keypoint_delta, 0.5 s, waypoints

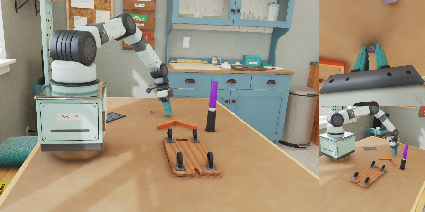R 65 427 1472, 26 96 -6, 22 0 98, 22. Camera 453, 1 26 97, 100 -4 0

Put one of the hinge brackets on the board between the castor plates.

R542452431514500542518492494
